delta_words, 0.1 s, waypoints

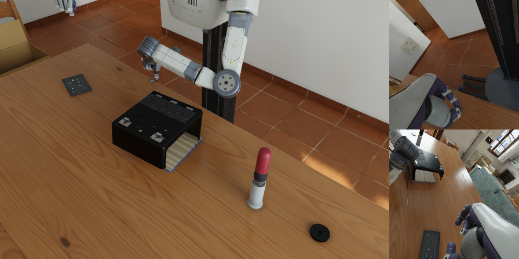R -483 539 1305, 0 100 0, 13 0 -99, 22, tips 17 21 106, 17 72 107, 6 43 74, -10 40 66, -21 39 59. L -165 786 1233, 0 100 2, 11 2 -99, 0, tips 16 -37 123, 17 -49 124, 7 -45 63, -10 -43 56, -22 -42 51. Base. Camera 1611, 0 66 75, 100 0 0

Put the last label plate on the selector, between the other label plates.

R right 0 tipaway 0 close 1t499501500m500500499r500500499l500500500 L up 7 tipaway 0t501493498i501506497m500500501r500500500l501502502 B500501500
